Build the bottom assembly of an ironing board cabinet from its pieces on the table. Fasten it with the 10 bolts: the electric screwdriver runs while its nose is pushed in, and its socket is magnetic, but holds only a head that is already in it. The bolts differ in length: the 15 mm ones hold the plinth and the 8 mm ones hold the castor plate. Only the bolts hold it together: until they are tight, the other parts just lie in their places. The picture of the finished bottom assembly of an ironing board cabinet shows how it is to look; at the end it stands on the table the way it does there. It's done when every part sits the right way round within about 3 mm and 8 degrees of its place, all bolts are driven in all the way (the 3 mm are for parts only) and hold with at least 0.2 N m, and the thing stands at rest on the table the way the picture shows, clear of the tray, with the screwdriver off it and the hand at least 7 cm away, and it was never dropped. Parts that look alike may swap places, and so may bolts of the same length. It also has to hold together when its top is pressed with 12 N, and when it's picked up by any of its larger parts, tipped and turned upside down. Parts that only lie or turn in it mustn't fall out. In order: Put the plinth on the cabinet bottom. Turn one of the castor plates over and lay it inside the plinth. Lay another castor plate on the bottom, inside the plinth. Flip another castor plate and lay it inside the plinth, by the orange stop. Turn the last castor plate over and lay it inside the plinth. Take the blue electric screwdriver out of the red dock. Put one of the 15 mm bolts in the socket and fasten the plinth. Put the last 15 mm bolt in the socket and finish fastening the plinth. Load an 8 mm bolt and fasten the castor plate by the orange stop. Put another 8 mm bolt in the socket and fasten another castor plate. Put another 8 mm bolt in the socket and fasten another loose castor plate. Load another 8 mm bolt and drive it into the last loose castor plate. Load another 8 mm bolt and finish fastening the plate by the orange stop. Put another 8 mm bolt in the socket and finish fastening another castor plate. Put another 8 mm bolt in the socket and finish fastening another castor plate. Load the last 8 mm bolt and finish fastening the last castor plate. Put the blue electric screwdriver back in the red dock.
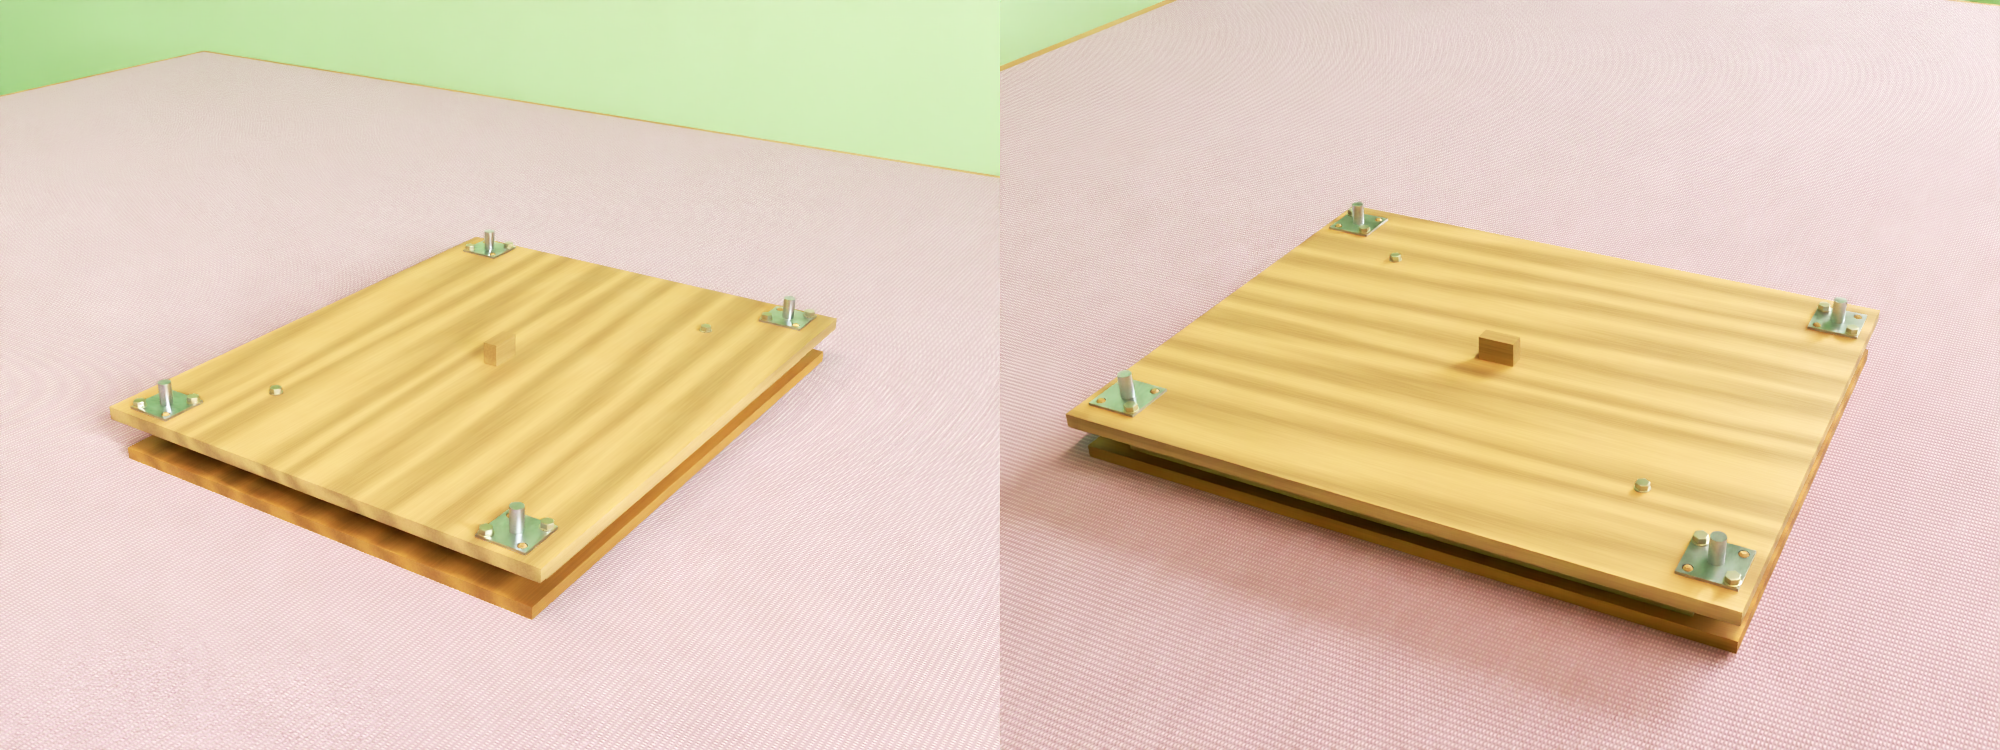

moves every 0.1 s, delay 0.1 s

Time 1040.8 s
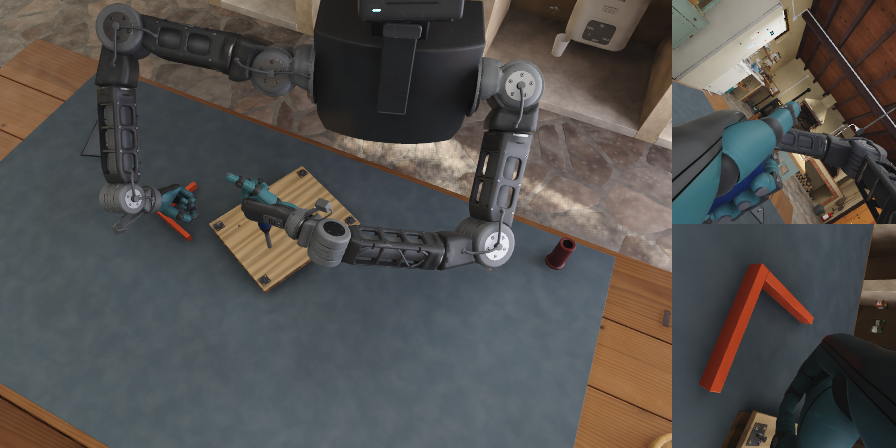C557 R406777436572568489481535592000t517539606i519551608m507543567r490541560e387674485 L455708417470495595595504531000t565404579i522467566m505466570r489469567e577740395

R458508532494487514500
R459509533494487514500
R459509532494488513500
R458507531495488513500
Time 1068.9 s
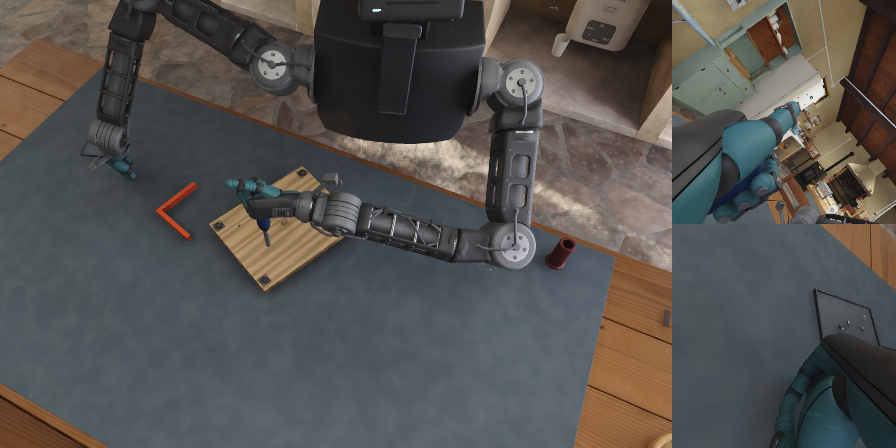C557 R356786471533594491429531564000t518539606i519551608m507544568r490541560e397665507 L449707415434495575575505566000t565404579i522467566m505466570r489469567e586734389

R537496469502512484500i501497498 Le500500499
R537496468502511484500 Le500500500
R537495467502511484500 Le500499500
R538495466503511484500 Le500499500
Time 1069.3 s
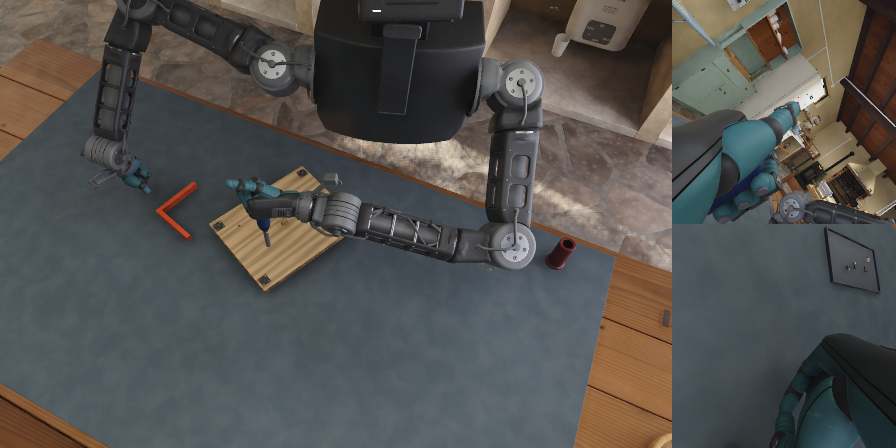C557 R373784457550585486450542575000t518539606i520551607m507544568r490541560e394669504 L449707415434495575575505566000t565404579i522467566m505466570r489469567e586735389

R538495468504511484500 Le500499500
R537495470504511484500 Le500500500
R537494472505511484500 Le500500499
R537492471506511484500 Le500500499
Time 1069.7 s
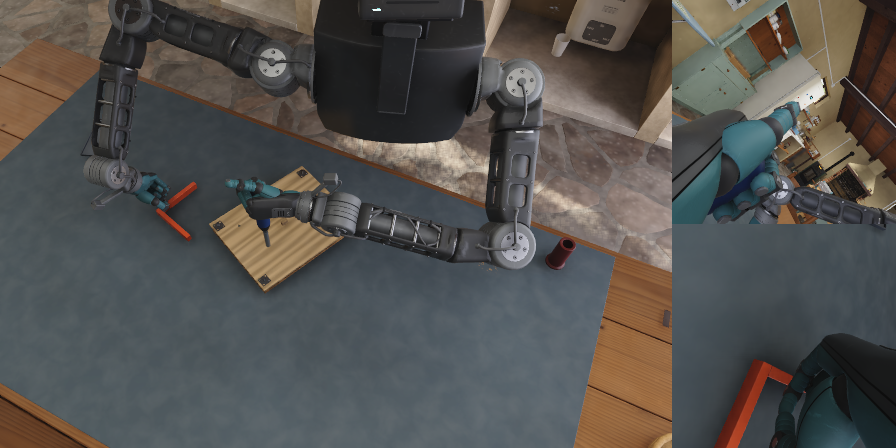C557 R389781444566573480472547584000t518539606i520551607m507544568r490541560e390675497 L449707414434495575575505566000t565404579i522467566m505466570r489469567e586734389

R538491470506510484500 Le500499500
R539492470506510485500t501502500 Le500499500
R540492470507509485500 Le500500500
R540492471508509484500 Le500500499
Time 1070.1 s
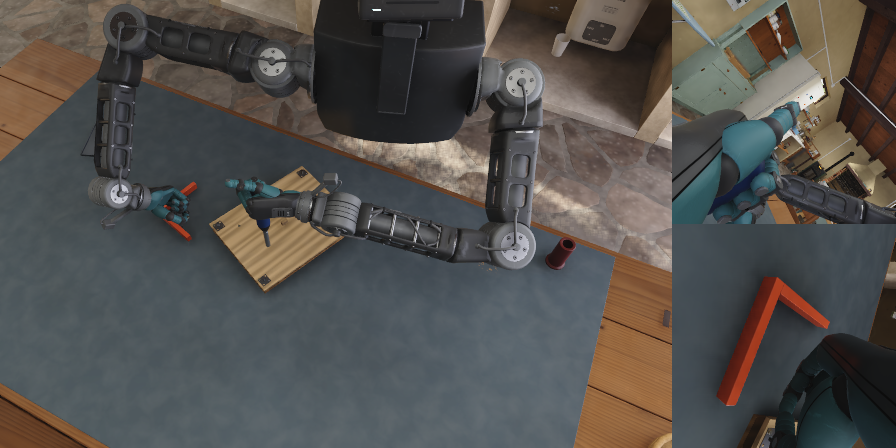C557 R405777431577559475496543590000t518539606i520551607m507544568r490541560e387681490 L449707415434495575575505566000t565404579i522467566m505466570r489469567e586734389

R541491471508509484500 Le500500499
R542492471509509485500 Le500499500
R543492471509508485500 Le500499500
R543492470509508485500 Le500499500
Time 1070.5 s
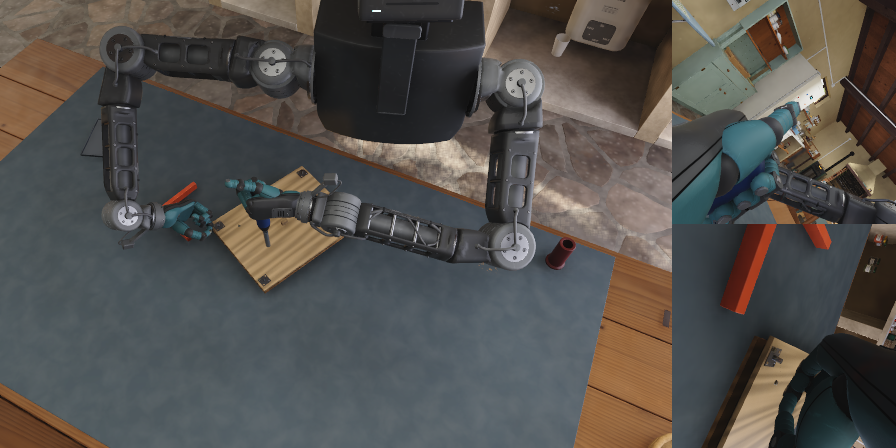C557 R423773419585544471516530594000t518539606i520551608m507544568r490541560e385688480 L449707415434495575575505566000t565404579i522467566m505466570r489469567e586735389

R543490470510508485500 Le500500500
R542489471510508485500 Le500500500
R540489474510507486500 Le500500499
R537490477509505488500 Le500500499
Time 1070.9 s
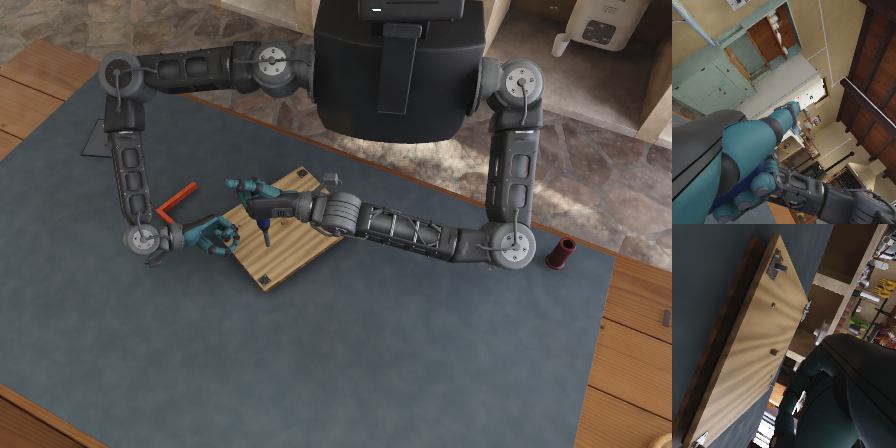C557 R441768406589530467531512594000t518539606i520551608m507544568r490541560e385694469 L449707415434495575575505566000t565404579i522467566m505466570r489469567e586734389

R530490484507504491500 Le500500500
R522491492504502495500 Le500499500
R515492499502501497500 Le501499500
R511493503 Le500500500
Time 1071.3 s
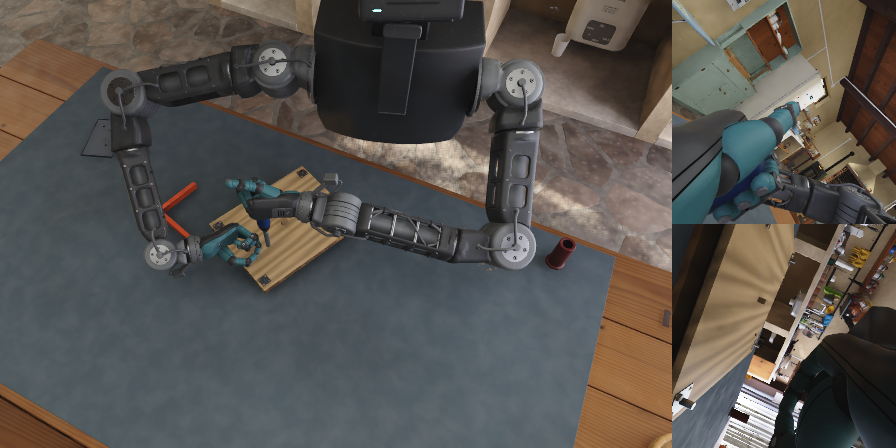C557 R454764399591522465537497593000t518539606i520551608m507544568r490541560e386699462 L449707414434495575575505566000t565404579i522467566m505466570r489469567e586734389

R507495503 Le500500500
Le500500500
Le500500500
Le500500499
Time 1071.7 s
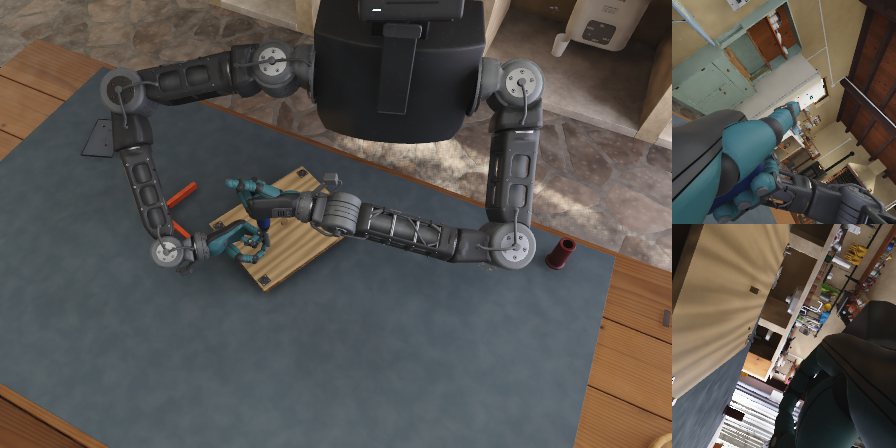C557 R457762400591521465537496593000t518539606i520551608m507544568r490541560e386698463 L449707415434495575575505566000t565404579i522467566m505466570r489469567e586734389

Le500499499
Le500499500
Le500500500
Le500500500
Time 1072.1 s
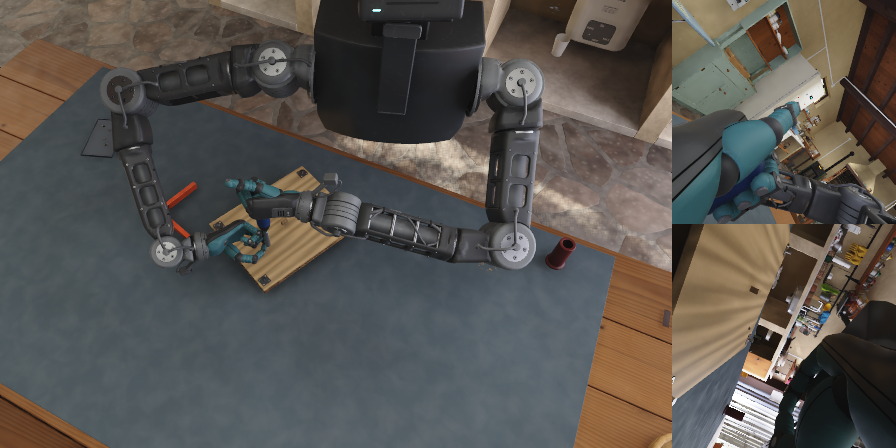C557 R457762400591521465537497593000t518539606i520551608m507544568r490541560e386698463 L449707415434495575575505566000t565404579i522467566m505466570r489469567e586734389

Le500500500
Le500499500
Le500500499
Le500500499
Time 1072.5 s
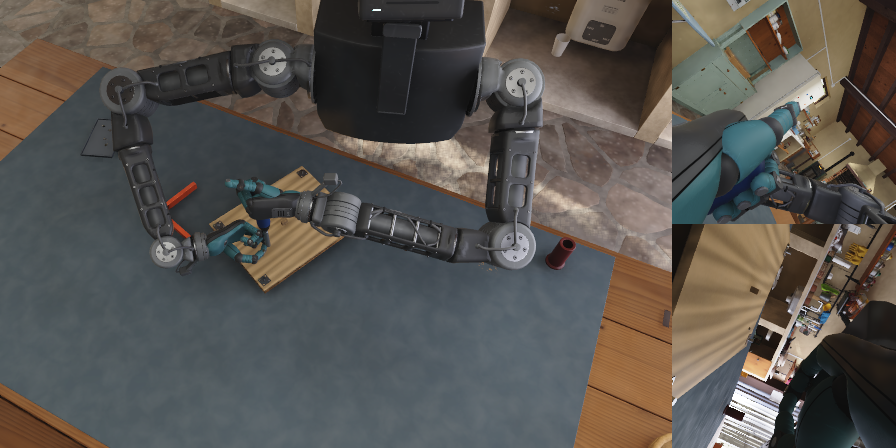C557 R457762400591521465537496593000t518539606i520551608m507544568r490541560e386698463 L449707415434495575575505566000t565404579i522467566m505466570r489469567e586734389

Le500500500
Le500499500
Le500499500
Le500500500
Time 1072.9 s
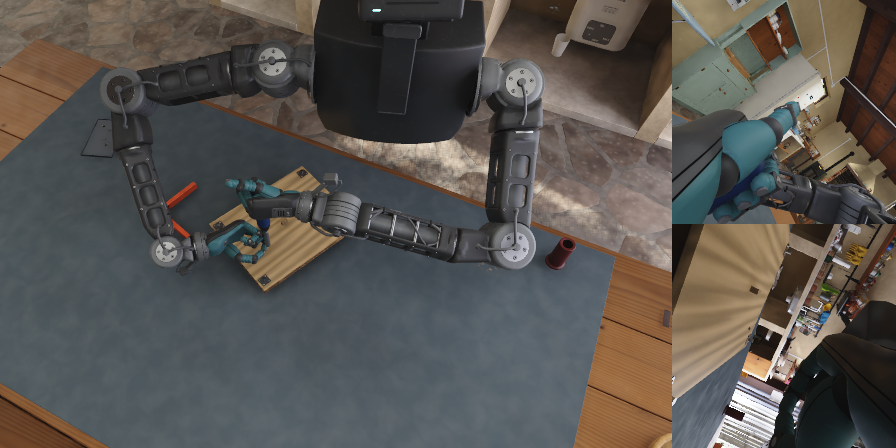C557 R457762400591521465537497593000t518539606i520551608m507544568r490541560e386698463 L449707415434495575575505566000t565404579i522467566m505466570r489469567e586734389

Le500500500
Le500500499
Le500499499
Le500499500
Le500499500
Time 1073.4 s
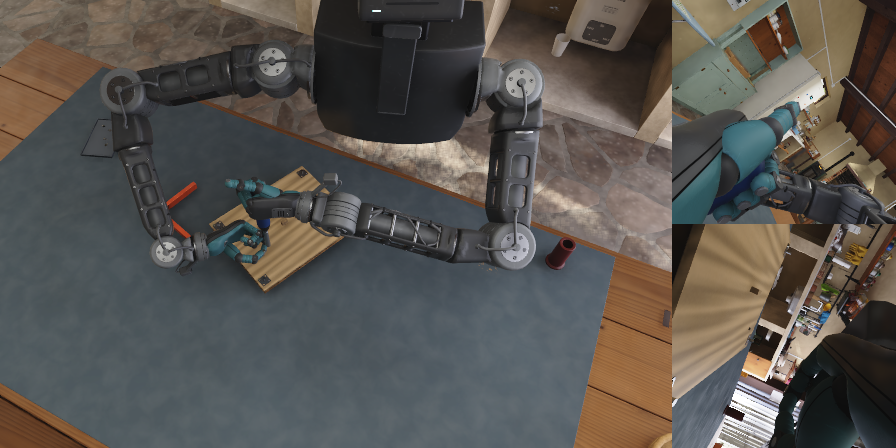C557 R457762400591521465537496593000t518539606i520551608m507544568r490541560e386698463 L449707415434495575575505566000t565404579i522467566m505466570r489469567e586735389

Le500500500
Le500500500
Le500500500
Le500500499
Le500500499
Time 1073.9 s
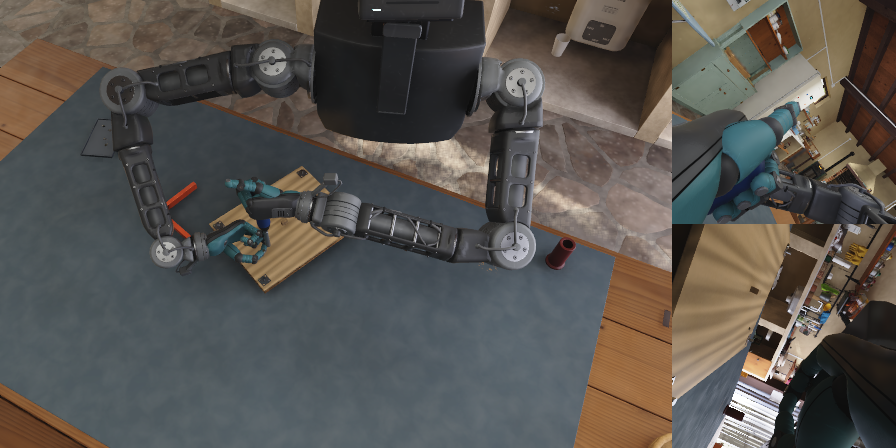C557 R457762400591521465537496593000t518539606i520551608m507544568r490541560e386698463 L449707414434495575575505566000t565404579i522467566m505466570r489469567e586734389

Le500499500
Le500499500
Le500500500
Le500500500
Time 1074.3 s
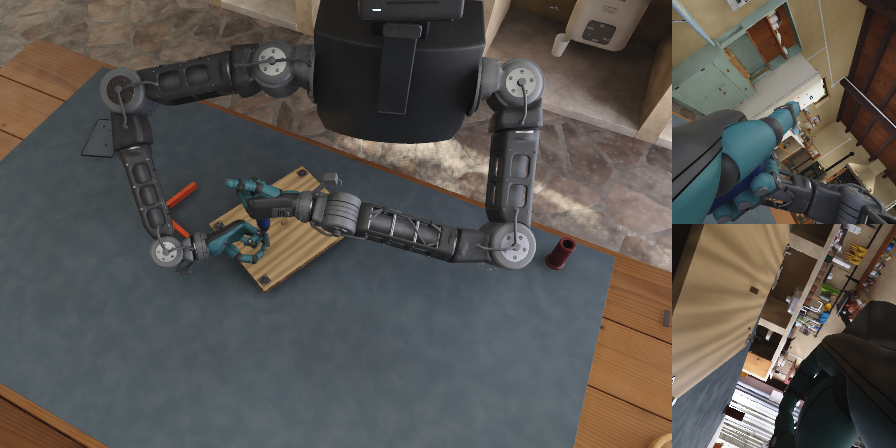C557 R457762400591521465537497593000t518539606i520551608m507544568r490541560e386698463 L449707415434495575575505566000t565404579i522467566m505466570r489469567e586734389

Le500500500
Le500499500
Le500500499
Le500499499
Le500500500
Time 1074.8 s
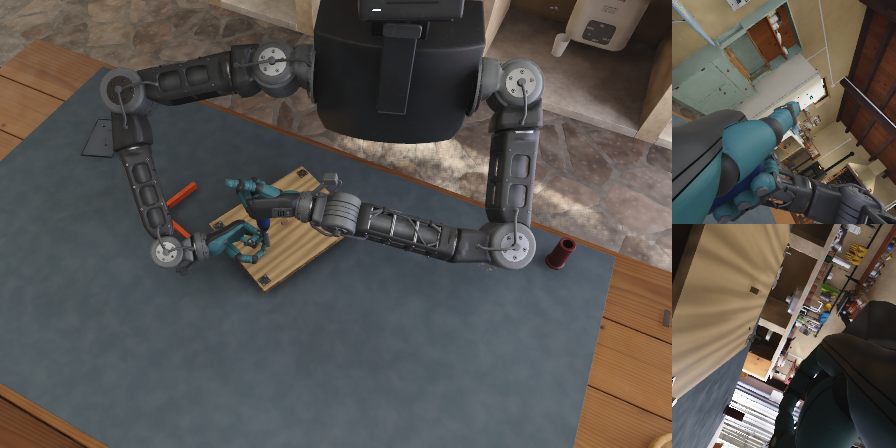C557 R457762400591521465537496593000t518539606i520551608m507544568r490541560e386698463 L449707415434495575575505566000t565404579i522467566m505466570r489469567e586734389

Le500499500
Le500500500
Le500500500
Le500500500
Le500499499
Le500499499
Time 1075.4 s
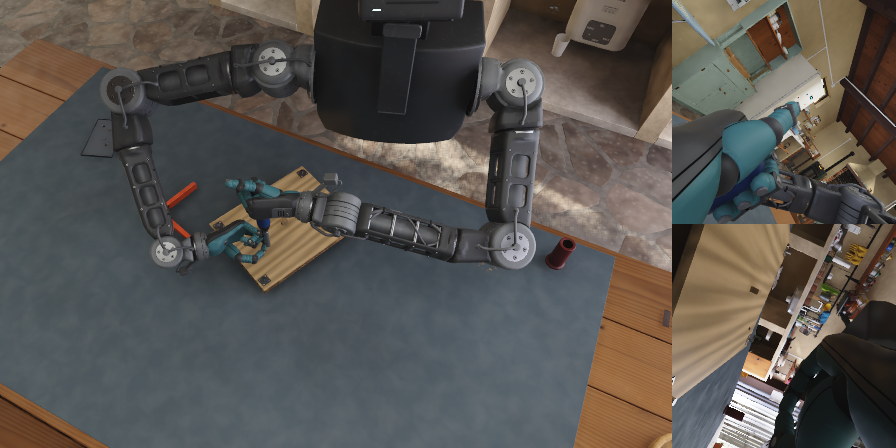C557 R457762400591521465537496593000t518539606i520551608m507544568r490541560e386698463 L449707415434495575575505566000t565404579i522467566m505466570r489469567e586735389

Le500500500
L500500500e501500500
L501502501e501501501
L501503501e502501501
Le501501500
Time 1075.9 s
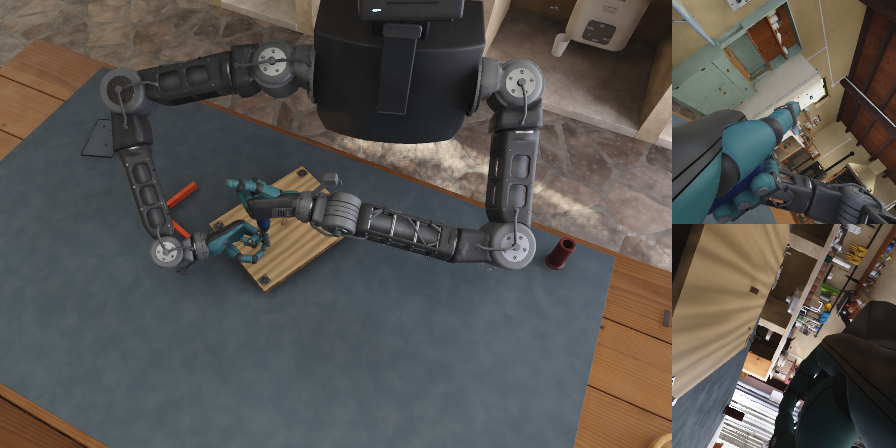C557 R457762400591521465537497593000t518539606i520551608m507544568r490541560e386698463 L449708415434495575575505566000t565404579i522467566m505466570r489469567e586735389

Le500500499
Le500500500
Le500499500
Le500499500
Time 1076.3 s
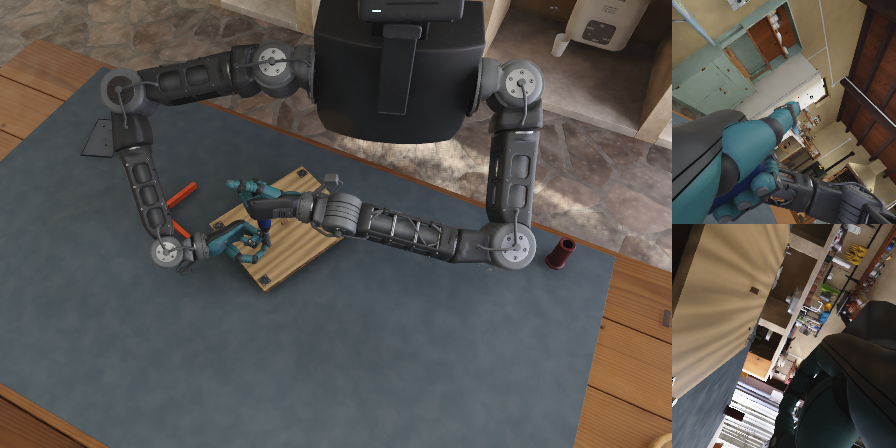C557 R457762400591521465537497593000t518539606i520551608m507544568r490541560e386698463 L449708415434495575575505566000t565404579i522467566m505466570r489469567e586735389

L500500500e500500500
Le500500500
Le500500499
Le500500499
Le500500500
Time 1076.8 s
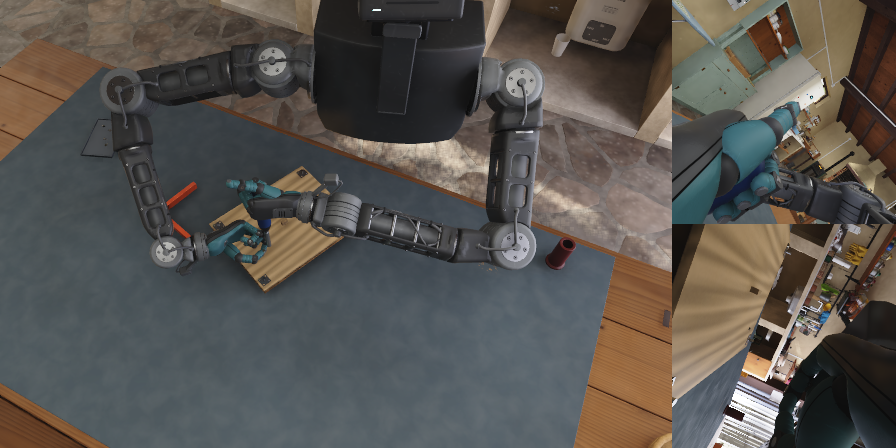C557 R457762400591521465537496593000t518539606i520551608m507544568r490541560e386698463 L449708415434495575575505566000t565404579i522467566m505466570r489469567e586735389

Le500499500
Le500499500
Le500500500
Le500500500
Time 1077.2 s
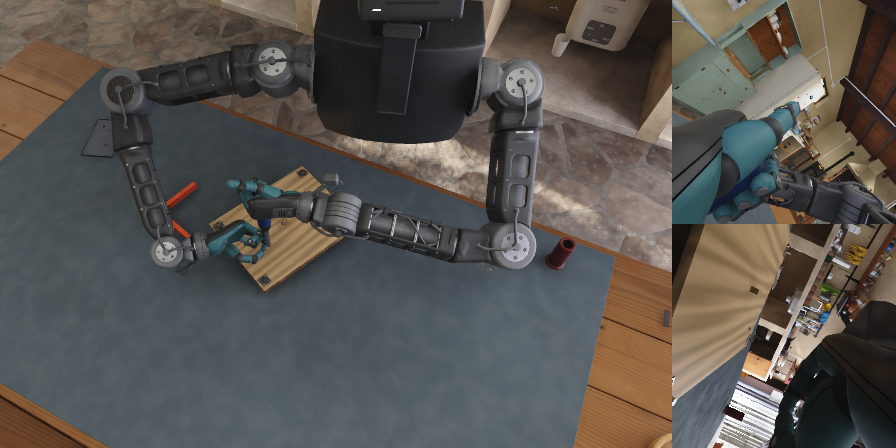C557 R457762400591521465537496593000t518539606i520551608m507544568r490541560e386698463 L449708415434495575575505566000t565404579i522467566m505466570r489469567e586735389

Le500500500
Le500500499
Le500500499
Le500499500
Le500499500
Le500500500
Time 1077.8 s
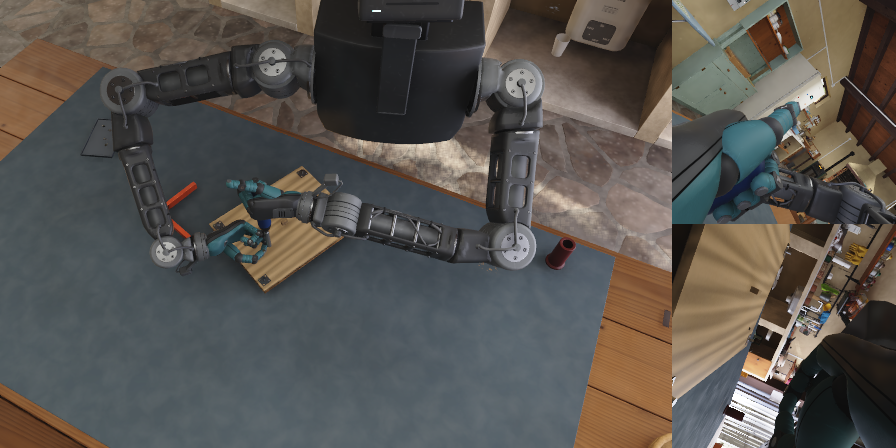C557 R457762400591521465537497593000t518539606i520551608m507544568r490541560e386698463 L449708415434495575575505566000t565404579i522467566m505466570r489469567e586735389

Le500500500
Le500499500
Le500499500
Le500500500
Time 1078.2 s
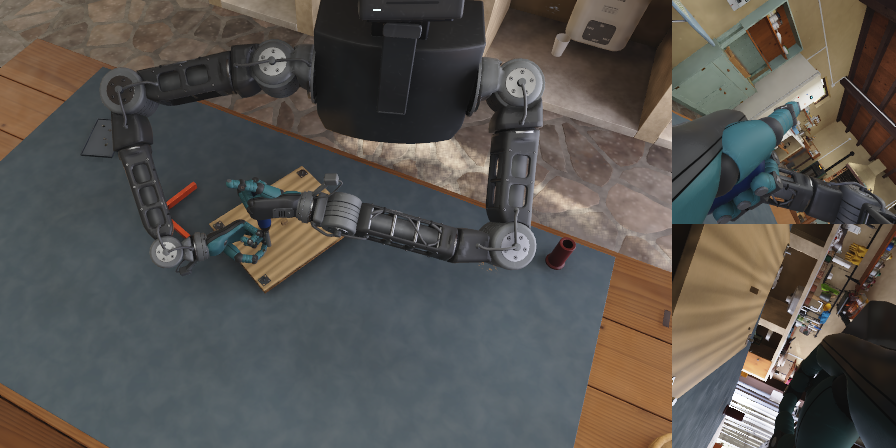C557 R457762400591521465537496593000t518539606i520551608m507544568r490541560e386698463 L449708415434495575575505566000t565404579i522467566m505466570r489469567e586735390

Le500500499
Le500500499
Le500500500
Le500500500
Le500500500
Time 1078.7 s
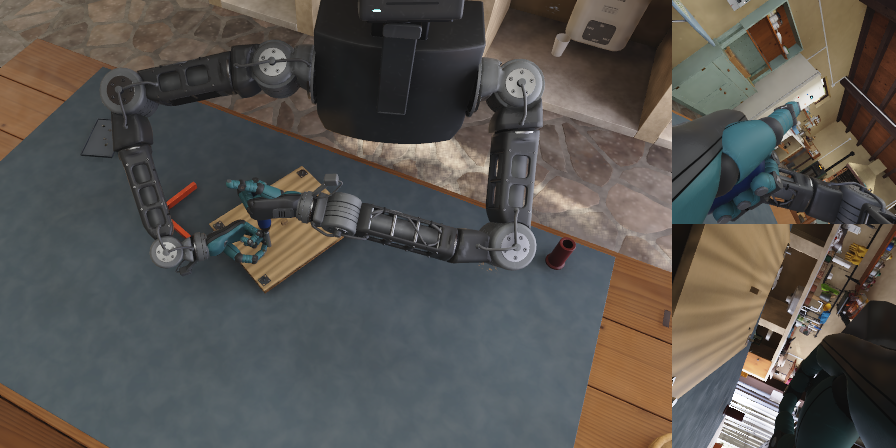C557 R457762400591521465537496593000t518539606i520551608m507544568r490541560e386698463 L449708415434495575575505566000t565404579i522467566m505466570r489469567e586735389

Le500500500
Le500499500
Le500499500
Le500500499
Le500500499
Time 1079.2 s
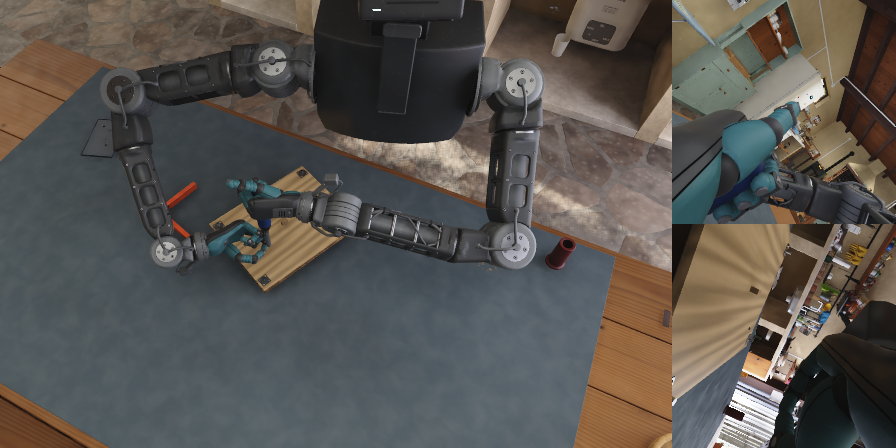C557 R457762400591521465537496593000t518539606i520551608m507544568r490541560e386698463 L449708415434495575575505566000t565404579i522467566m505466570r489469567e586735390

Le500500500
Le500499500
Le500500500
Le500500500
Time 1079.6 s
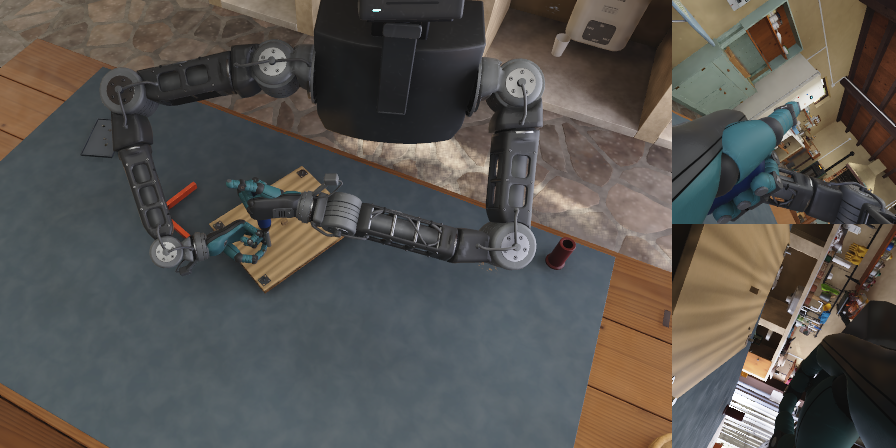C557 R457762400591521465537497593000t518539606i520551608m507544568r490541560e386698463 L449708415434495575575505566000t565404579i522467566m505466570r489469567e586735389

L499499500500498500500
L498499499500493500500
L497499498499488499500
L497498496500486499500
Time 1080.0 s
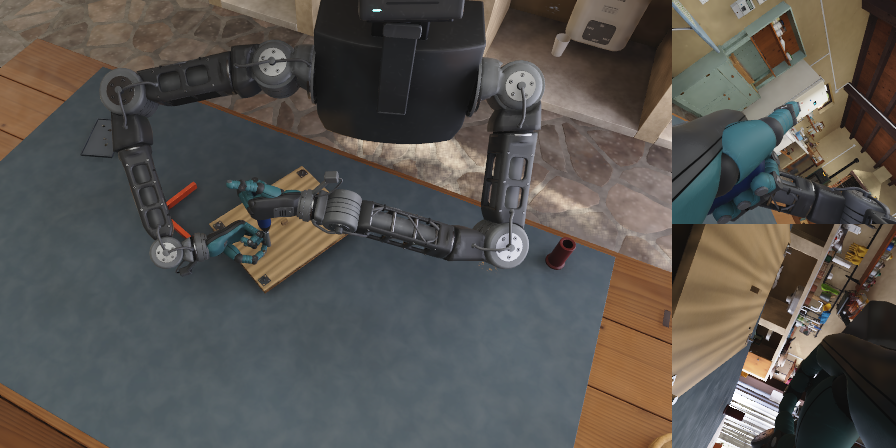C557 R457762400591521465537497593000t518539606i520551608m507544568r490541560e386698463 L448708414430494571571505571000t565404579i522467566m505466570r489469567e585741394

L496497495500485500500
L496498495499485500500
Rt501502499 L494499495499488500500
L493500493500492500500e489507516
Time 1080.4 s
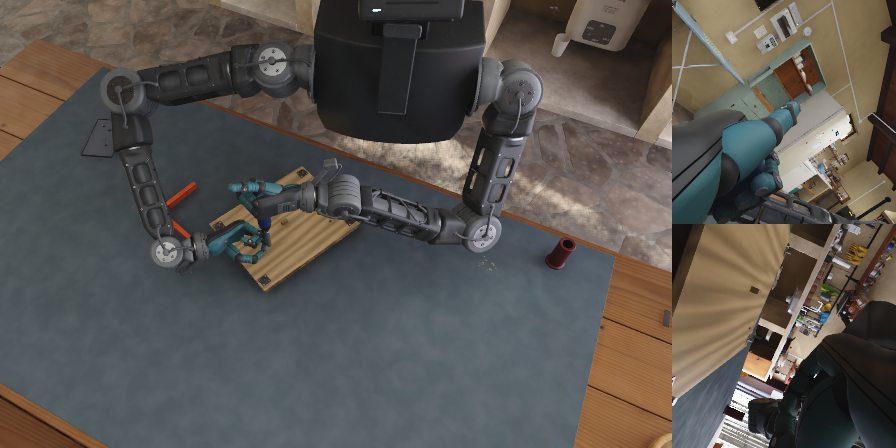C557 R457762400591521465537496593000t518539606i520551608m507544568r490541560e386698463 L446708412417495555555505584000t565404579i522467566m505466570r489469567e578757415

L492501491r500498496
Rt500502499 L493501493e497495491
L494501496
L497501498
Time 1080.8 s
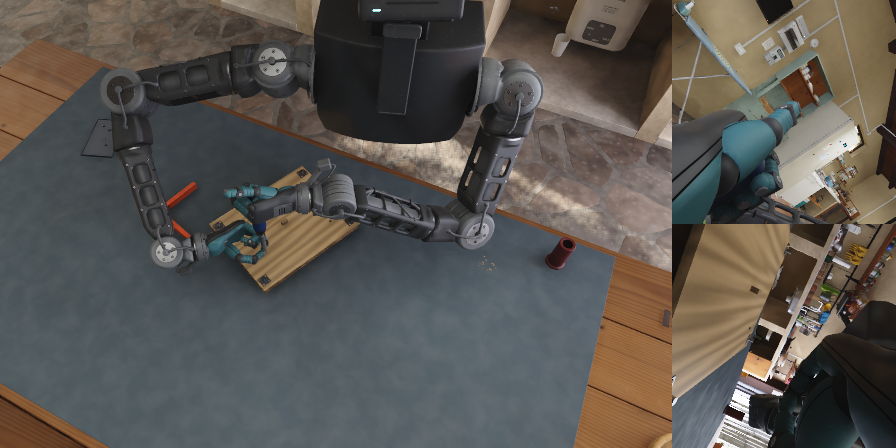C557 R457762400591521465537497593000t519539606i520551608m507544568r490541560e386698463 L443708409414494551551505586000t565404579i522467566m505466570r489469567e575758418

hold
R500499500
hold
hold
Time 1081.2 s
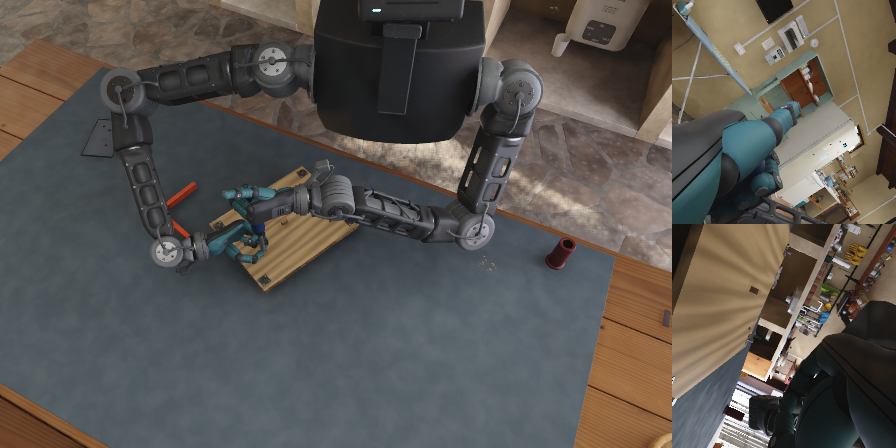C557 R457762400591521465537496593000t519539606i520551608m507544568r490541560e386698463 L443708408414494551551505586000t565404579i522467566m505466570r489469567e575758417

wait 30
L500499499
hold
hold
hold
L500500500
hold
L500500500
L500500500
L500501500
hold
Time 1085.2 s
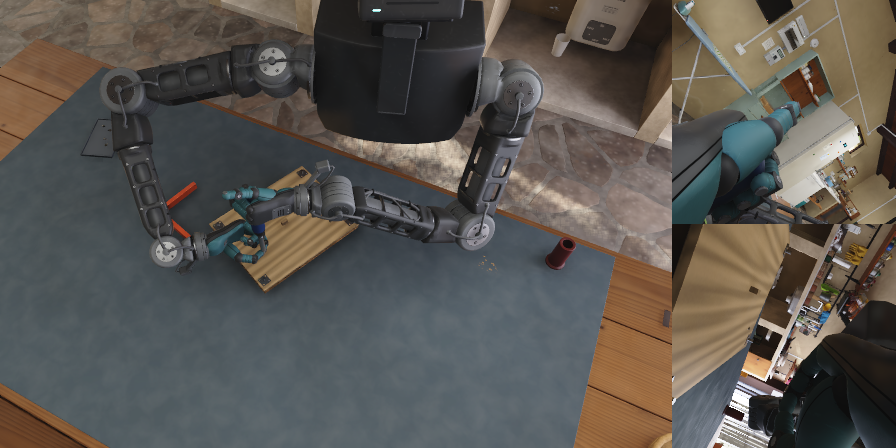C557 R457762400591521465537496593000t519539606i520551608m507544568r490541560e386698463 L443709408414494551551505586000t565404579i522467566m505466570r489469567e575758417

hold
L500500500
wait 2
L500500499
hold
Rt499502499 L500501499
